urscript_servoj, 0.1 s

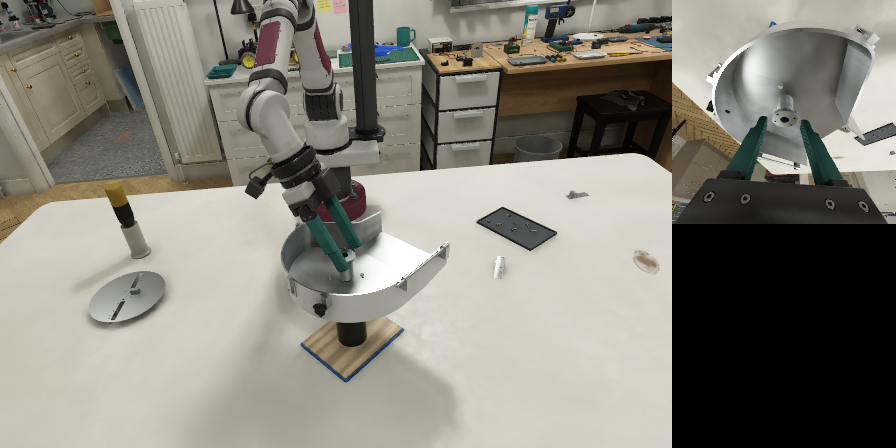R joints 8 28 95 13 65 -112, 452 35 197, 16 40 -90, -93 36 -1, 49. Camera 993 50 613, -83 -4 -56, 1 100 -9
servoj([0.1479, 0.4847, 1.6505, 0.2196, 1.1376, -1.9601])
rq_move(100)

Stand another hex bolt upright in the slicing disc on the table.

servoj([0.0834, 0.4540, 1.6634, 0.2351, 1.1398, -1.8370])
